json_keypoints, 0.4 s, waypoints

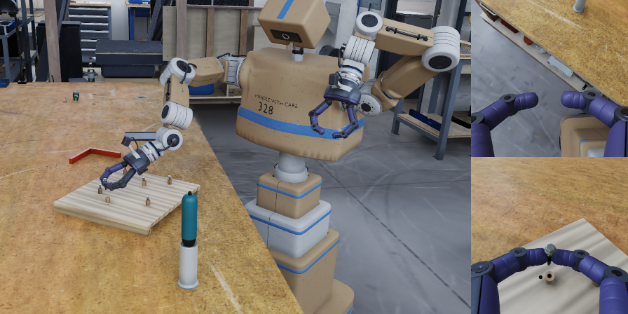R 690 -221 844, 83 -30 -48, -34 -94 0, 2, tips 0 -10 130, 0 9 130. L 428 323 1057, 53 0 -85, 0 -100 0, 23, tips 0 20 130, 0 -19 131. Base. Camera 1533 828 1440, -76 -54 -35, -59 80 5
{"right": {"points": [590.8, -184.7, 901.0, 693.7, -210.3, 843.7, 686.1, -231.1, 843.7], "thumb": [0.0, -9.5, 129.7], "index": [0.0, 9.3, 130.3]}, "left": {"points": [364.0, 322.8, 1158.7, 427.7, 301.2, 1057.0, 427.6, 343.9, 1056.9], "thumb": [0.0, 20.0, 129.8], "index": [0.0, -19.4, 130.7]}, "base": [0.0, 0.0, 0.000]}

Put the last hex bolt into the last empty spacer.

{"right": {"points": [588.7, -187.0, 892.1, 691.1, -213.6, 834.6, 684.3, -232.4, 834.6], "thumb": [0.0, -8.5, 129.2], "index": [0.0, 8.0, 129.5]}, "left": {"points": [363.8, 322.3, 1158.7, 427.6, 301.0, 1057.1, 427.6, 343.6, 1057.0], "thumb": [0.0, 19.9, 129.8], "index": [0.0, -19.3, 130.8]}, "base": [0.2, 0.2, 0.000]}
